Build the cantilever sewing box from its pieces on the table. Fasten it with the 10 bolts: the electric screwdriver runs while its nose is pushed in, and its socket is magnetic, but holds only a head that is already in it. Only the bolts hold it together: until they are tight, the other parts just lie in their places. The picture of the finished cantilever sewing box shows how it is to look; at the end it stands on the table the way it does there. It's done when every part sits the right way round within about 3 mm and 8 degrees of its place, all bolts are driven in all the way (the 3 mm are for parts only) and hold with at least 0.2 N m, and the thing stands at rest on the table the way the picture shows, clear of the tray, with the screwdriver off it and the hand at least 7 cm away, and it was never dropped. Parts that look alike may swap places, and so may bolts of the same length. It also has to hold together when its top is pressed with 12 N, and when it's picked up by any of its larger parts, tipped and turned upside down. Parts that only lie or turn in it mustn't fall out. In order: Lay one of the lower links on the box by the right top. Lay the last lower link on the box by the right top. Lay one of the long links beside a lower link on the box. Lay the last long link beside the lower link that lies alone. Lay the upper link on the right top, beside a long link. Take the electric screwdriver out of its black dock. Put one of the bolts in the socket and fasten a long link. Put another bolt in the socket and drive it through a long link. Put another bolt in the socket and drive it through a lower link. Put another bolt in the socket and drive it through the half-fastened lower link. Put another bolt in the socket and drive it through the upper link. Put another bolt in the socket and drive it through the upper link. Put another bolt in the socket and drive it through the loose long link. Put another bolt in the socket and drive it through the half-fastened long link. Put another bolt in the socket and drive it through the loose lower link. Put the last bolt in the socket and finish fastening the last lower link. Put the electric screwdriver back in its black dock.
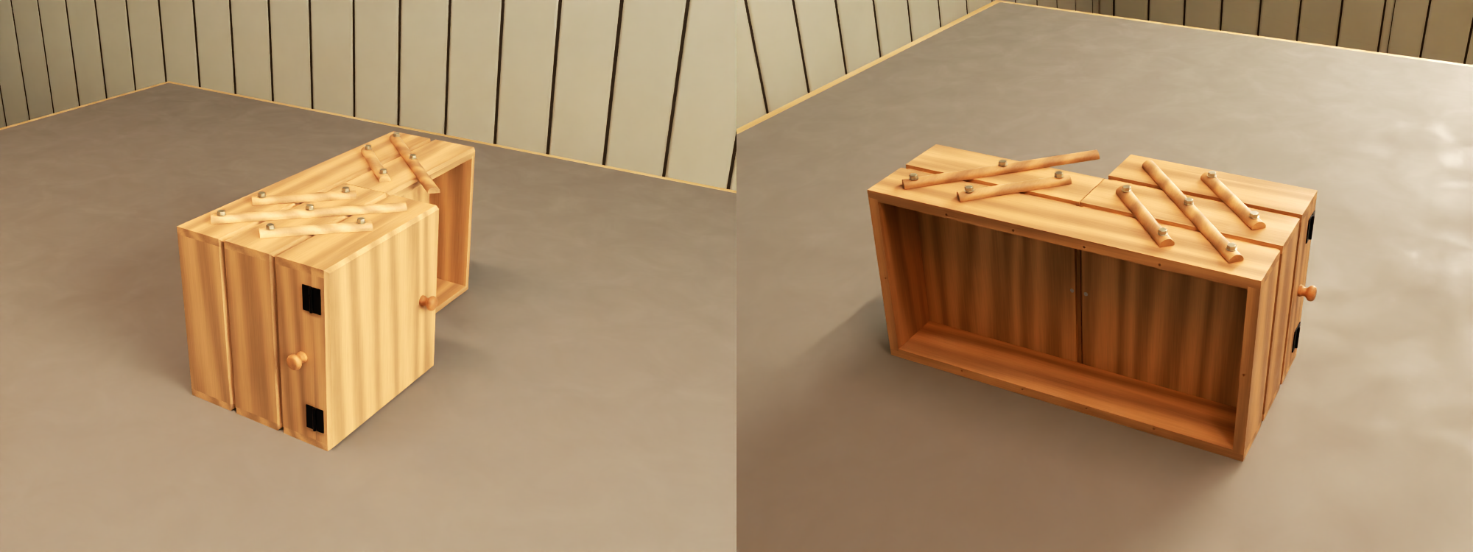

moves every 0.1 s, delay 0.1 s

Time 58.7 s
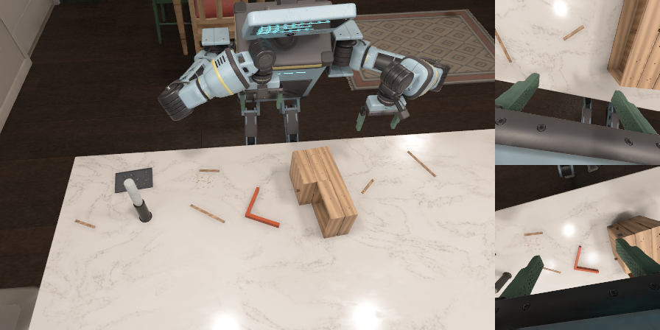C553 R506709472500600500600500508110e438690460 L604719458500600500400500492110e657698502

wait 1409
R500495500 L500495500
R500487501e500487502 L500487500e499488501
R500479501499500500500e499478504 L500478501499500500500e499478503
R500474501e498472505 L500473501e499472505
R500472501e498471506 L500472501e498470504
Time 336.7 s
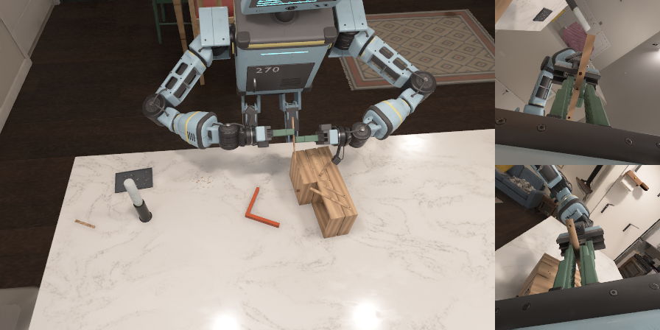C553 R533717452599502510508423436009e413724485 L535721447400500491505423436022e649710499

R501506499499500510500 L523499502501500495500
R508509498498500516500 L529500504501500490500
R514511498498500522500e508450473 L535502506501500485500
R519513498497500527500e518444468 L541503509502500479500
R522515498497500530500e530447468 L547503512502501474500e519457525
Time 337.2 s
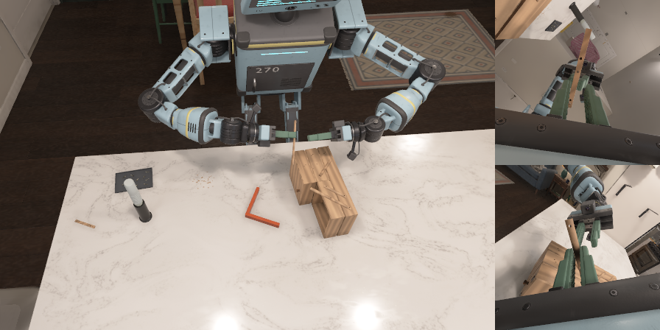C553 R536721451596525510526426438009e413709478 L548722449401514491495424435022e657700506

R523516499497500532500 L550502514502501470500
R521514498497500532500 L551501515502500469500
R520514497496501533500 L554499514503500468500
R520513496496501532500 L555499513503500467500
R521512496496501532500 L556499512503500467500
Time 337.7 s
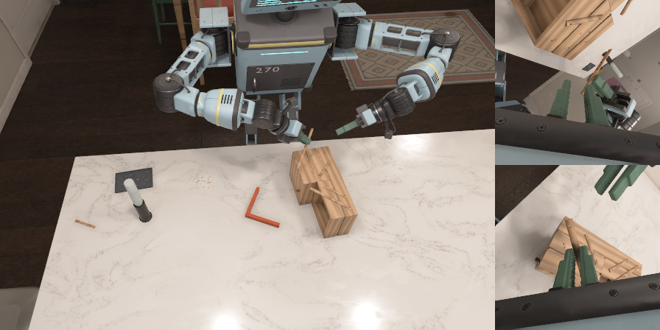C553 R547729450566574507564449442009e436681463 L575722456422563493458440432022e665680520

R520513497497500532500 L555500512503500468500e501482511
R519512498497500530500 L555499512503501468500
R516511499497500526500 L555497511503501469500
R512511499498500521500 L551496510503500472500
R509509499498500515500 L544495509502501476500
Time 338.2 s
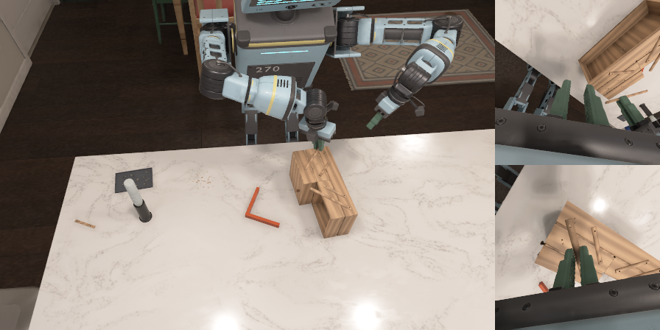C553 R558735448516599502582487444009e474668462 L605721463470595497433477430022e667672527

R506508499498500509500 L532496508502501481500
R503505499499500504500 L518498505501500488500
R501504499 L508499502501500493500
R500502499
hold
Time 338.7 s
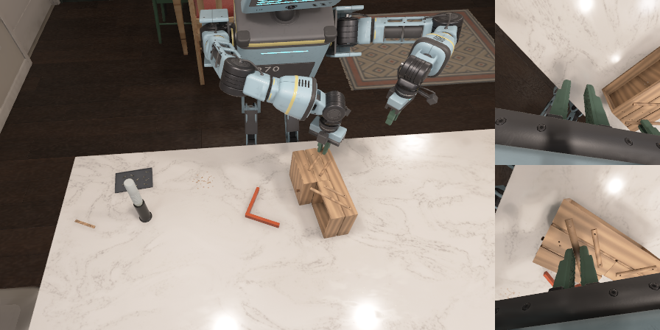C553 R561739448500600500583500444009e487669464 L620720467499600500429499429022e667670529

L500500500
hold
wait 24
R500501500
R499503500
R499506500
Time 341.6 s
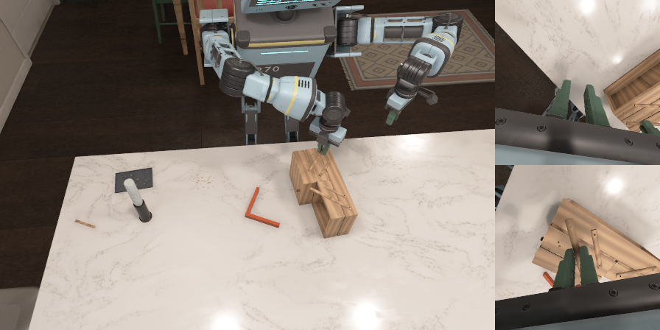C553 R561739448501600500583499444009e486669464 L620720467499600500429500429022e667670528

R499509499
R499512499
R499513500
R499512501
R500509500
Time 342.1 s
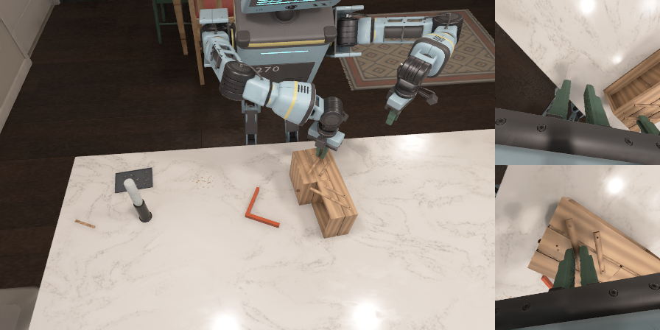C553 R560745447501600500583499444009e486672463 L620720467499600500429500429022e667670528

R500507500
R501505500
R501504500
R500504500
R500504500
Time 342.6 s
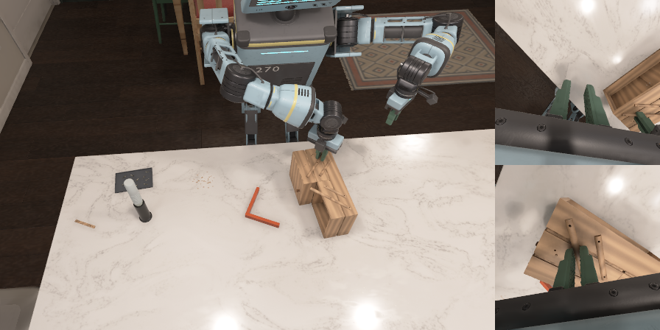C553 R560748447501600500583499444009e487674463 L620720467499600500429500429022e667670528

R500503499
R500502499
R500502500
hold
hold
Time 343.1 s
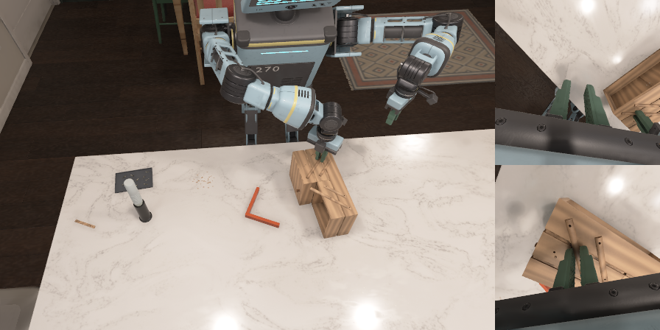C553 R560750447501600500583499444009e487675463 L620720467499600500429500429022e667670528

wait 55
R500500499
R500500499500500500513
hold
hold
hold
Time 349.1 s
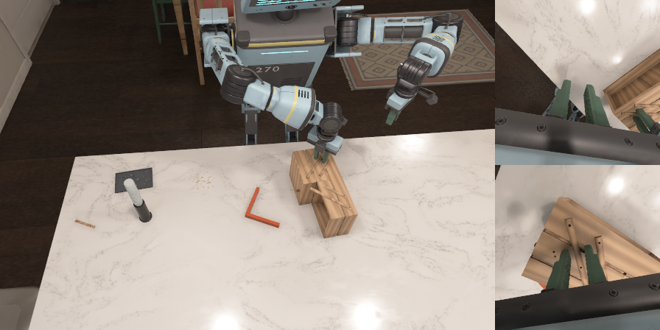C553 R560750447501600500583499444022e487675463 L620720467499600500429500429022e666670528

R501499500
R501497500
R500495501e501494501
R500493501
R501490501
R500486501
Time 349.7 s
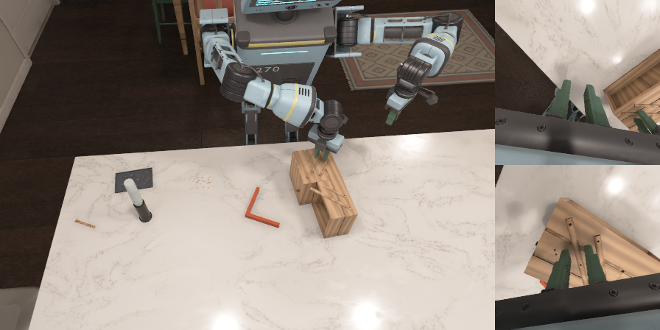C553 R561747447501600500583499444022e487673463 L620720467499600500429500429022e667670528

R499482500
R499479499
R500478499
R501480500
R501484500
